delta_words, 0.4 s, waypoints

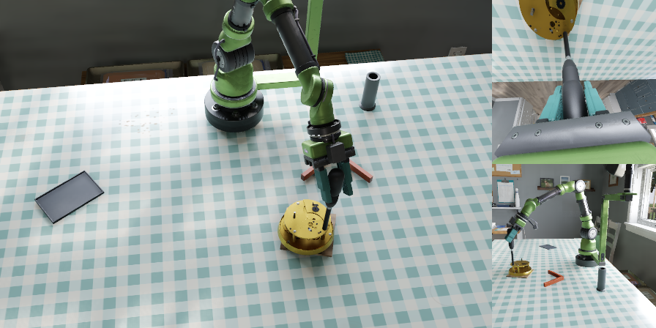R 187 994 766, 22 82 -53, 92 0 39, 39. Camera 1974, 0 76 65, 100 0 0

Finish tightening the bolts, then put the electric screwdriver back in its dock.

R down 5 tipaway 0 close 10
